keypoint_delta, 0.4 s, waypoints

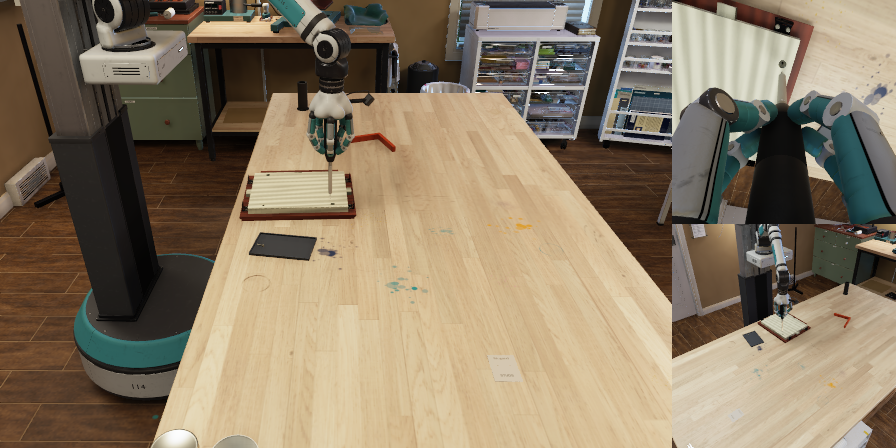R -15 553 1291, -2 100 -1, -59 -2 -81, 24, tips 0 -22 146, 19 -7 146, 11 15 146, -12 16 146, -21 -8 146. Base. Camera 1505, 0 52 86, 100 0 0

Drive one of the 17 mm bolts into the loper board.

R500504500492500489509501512t501528481i470508480m478470472r523468468l535510475 B500500500
